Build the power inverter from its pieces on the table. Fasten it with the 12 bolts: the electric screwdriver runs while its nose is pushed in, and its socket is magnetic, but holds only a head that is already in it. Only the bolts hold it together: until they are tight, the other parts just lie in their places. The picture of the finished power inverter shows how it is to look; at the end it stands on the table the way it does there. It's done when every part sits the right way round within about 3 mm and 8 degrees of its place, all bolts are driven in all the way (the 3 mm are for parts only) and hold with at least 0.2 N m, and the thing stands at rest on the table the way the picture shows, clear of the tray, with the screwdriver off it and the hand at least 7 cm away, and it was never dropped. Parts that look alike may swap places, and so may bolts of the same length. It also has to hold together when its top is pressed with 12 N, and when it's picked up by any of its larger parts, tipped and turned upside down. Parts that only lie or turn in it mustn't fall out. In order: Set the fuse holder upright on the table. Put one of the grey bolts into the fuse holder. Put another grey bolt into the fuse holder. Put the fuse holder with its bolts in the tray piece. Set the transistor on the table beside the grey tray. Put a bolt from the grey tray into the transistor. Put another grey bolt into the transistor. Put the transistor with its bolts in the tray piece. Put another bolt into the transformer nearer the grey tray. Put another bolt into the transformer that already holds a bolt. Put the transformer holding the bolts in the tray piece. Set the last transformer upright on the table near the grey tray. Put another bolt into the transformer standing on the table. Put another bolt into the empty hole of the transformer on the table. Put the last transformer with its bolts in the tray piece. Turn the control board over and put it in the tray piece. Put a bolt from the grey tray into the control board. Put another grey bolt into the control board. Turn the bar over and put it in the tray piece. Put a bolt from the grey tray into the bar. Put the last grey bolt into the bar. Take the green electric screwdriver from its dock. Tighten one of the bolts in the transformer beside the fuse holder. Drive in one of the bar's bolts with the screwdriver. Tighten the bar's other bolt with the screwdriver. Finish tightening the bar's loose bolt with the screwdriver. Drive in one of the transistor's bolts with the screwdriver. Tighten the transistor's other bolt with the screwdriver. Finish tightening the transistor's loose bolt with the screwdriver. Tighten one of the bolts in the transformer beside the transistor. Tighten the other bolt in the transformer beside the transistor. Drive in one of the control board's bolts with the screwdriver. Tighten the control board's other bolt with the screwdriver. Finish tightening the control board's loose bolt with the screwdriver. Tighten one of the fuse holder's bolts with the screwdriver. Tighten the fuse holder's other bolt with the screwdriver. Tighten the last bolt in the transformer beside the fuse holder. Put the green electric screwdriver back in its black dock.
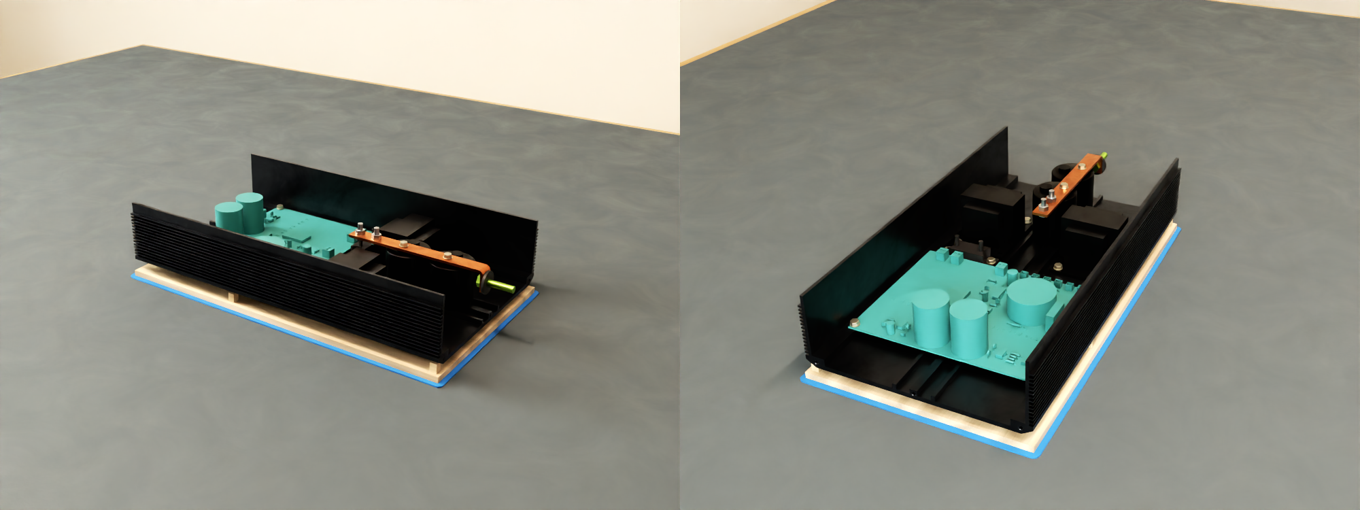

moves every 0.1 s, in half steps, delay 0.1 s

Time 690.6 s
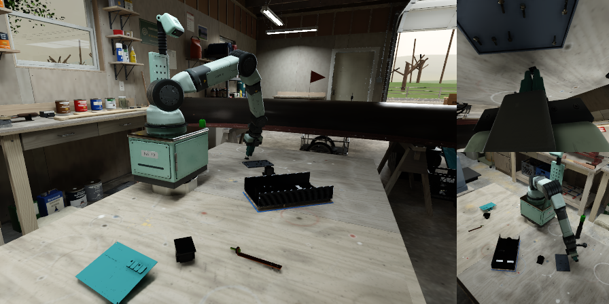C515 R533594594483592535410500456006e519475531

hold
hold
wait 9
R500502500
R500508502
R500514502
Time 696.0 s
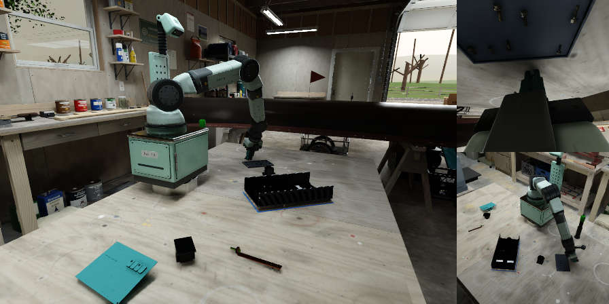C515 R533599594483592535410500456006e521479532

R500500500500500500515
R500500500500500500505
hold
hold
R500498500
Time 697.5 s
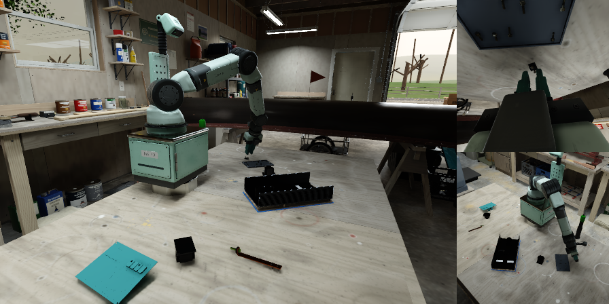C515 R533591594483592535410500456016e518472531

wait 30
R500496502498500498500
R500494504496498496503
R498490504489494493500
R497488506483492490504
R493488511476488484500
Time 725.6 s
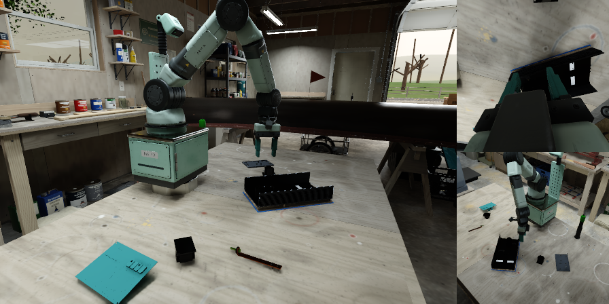C515 R544566501500600500600500507063e509441472

R531512597500520500508
R528520590500518500500
R523526582500518500503
R517530567500516500500
R514530553502510498500
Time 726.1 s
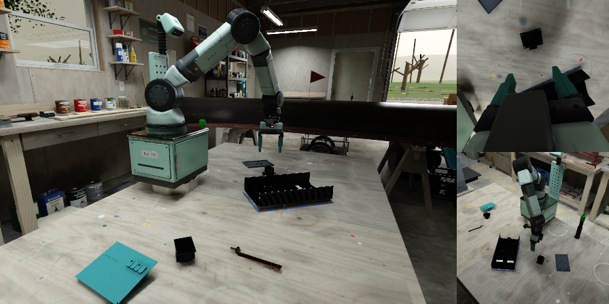C515 R552570526499600500599501488078e518450489

R510526533502506498500
R504518520500504500500
R503508506500502500500
R500502500
hold
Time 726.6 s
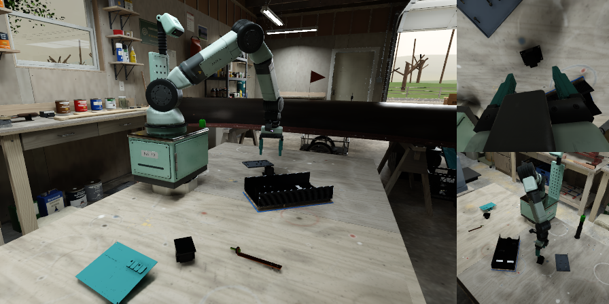C515 R554575532500600500599500484078e520453493

R500500500
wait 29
R500500500500500500503
R498500502502504500500
R497502506502510502496
R497504510504518504500
R496506517509528505494
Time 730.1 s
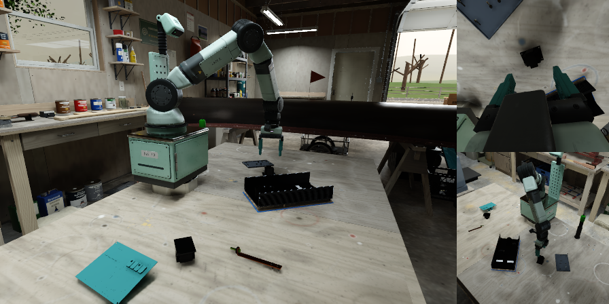C515 R553576533499600502598501479074e520454494

R494506521511536507500
R493506525513544509495
R493508527513548511500
R495508527513548513495
R493508529514548515500
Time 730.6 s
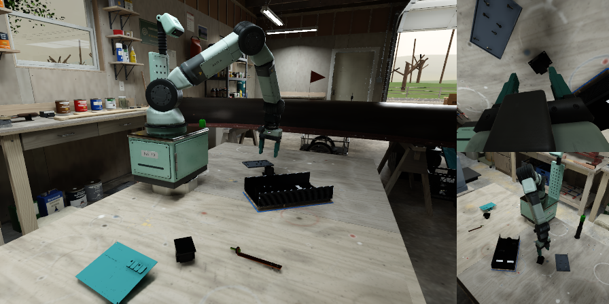C515 R552578540494599514582513444059e522456492

R493508527512546517494
R493510527512548519500
R493510525510548519495
R493510525510546521500
R493508527510546521495
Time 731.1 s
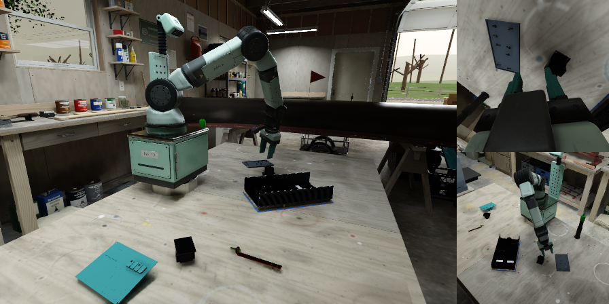C515 R550580547488595528546531417048e525462490

R493508527509546523500
R493506525507544523495e512526485
R493506525507544525500
R493508527507544527495
R493508527507544529500
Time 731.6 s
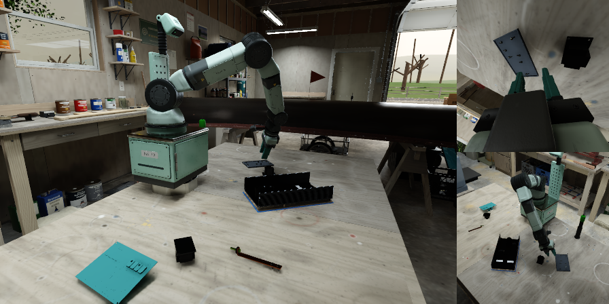C515 R548582554482589542499542409033e529468486

R493506527507542529495
R493506527505542532500
R495506527503540532495
R493506527503540532500
R493506527504538534495
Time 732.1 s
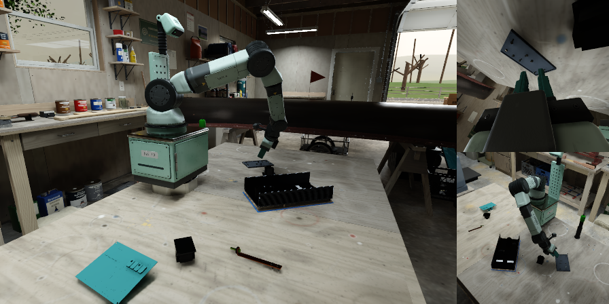C515 R546584561476580554452539421023e531476485

R495506525504536536500
R493506525504536536500
R493506527502536536500
R495508527502534536497
R494512523501528532500
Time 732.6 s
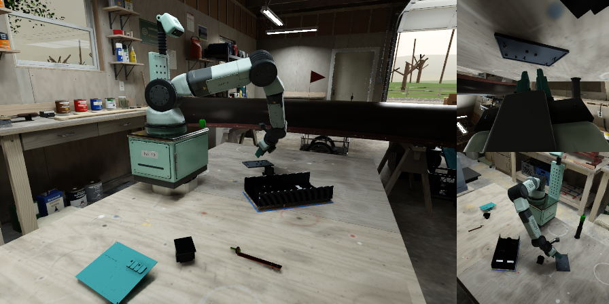C515 R544586569471570566418518445015e534484485

R494518517501522528500
R495518511500516520500
R497518506500510514500
R500516504
R500512502500502502500
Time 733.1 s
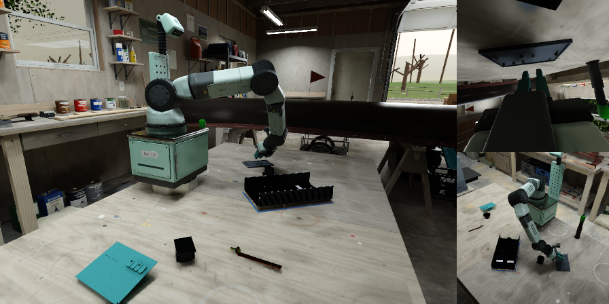C515 R543590572468563571409500459015e535491486

R500506500
hold
hold
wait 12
R498502500500500500503
R498504498
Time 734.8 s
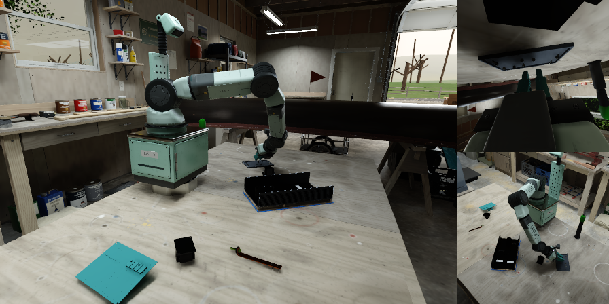C515 R543591572469563571408500460015e535492485

R498510498500500500497
R496516496
R496518496500498500493
R498518496
R498516498
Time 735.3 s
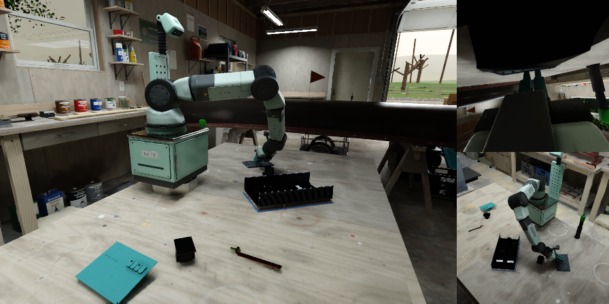C515 R542595572468563571409500459010e536495485

R498512500
R500506500
hold
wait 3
R500500502500500500490
hold
